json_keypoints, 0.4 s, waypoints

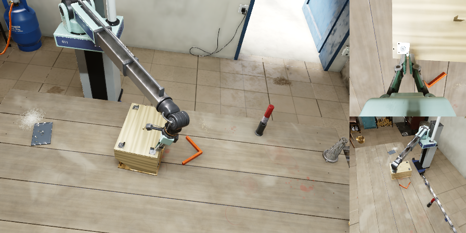R 760 574 182, -1 -32 -95, -100 -1 2, 6. Base. Camera 1567 637 1339, -66 -1 -75, -10 99 8
{"arm": {"points": [761.9, 612.7, 295.9, 773.1, 574.0, 182.1, 747.1, 573.8, 182.6]}, "base": [0.0, 0.0, 0.000]}

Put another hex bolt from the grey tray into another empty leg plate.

{"arm": {"points": [762.0, 610.7, 291.9, 770.3, 572.0, 178.2, 750.2, 571.8, 178.5]}, "base": [-0.1, 0.5, 0.000]}
